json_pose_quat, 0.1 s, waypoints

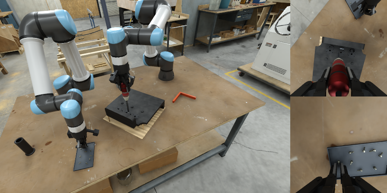R 504 -371 32, -4 -9 -100, 95 -33 -1, 8. L 434 -77 276, 1 -1 -100, -73 -69 0, 37. Camera 1076 -218 724, -72 29 -63, 41 91 -5
{"right": {"position": [0.504, -0.371, 0.032], "rotation": [0.025, 0.813, 0.580, -0.041], "gripper": 0.008}, "left": {"position": [0.434, -0.077, 0.276], "rotation": [0.002, 0.919, -0.395, 0.004], "gripper": 0.037}}

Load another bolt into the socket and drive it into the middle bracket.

{"right": {"position": [0.504, -0.371, 0.030], "gripper": 0.009}, "left": {"position": [0.434, -0.077, 0.275], "rotation": [0.000, 0.921, -0.390, 0.003], "gripper": 0.027}}
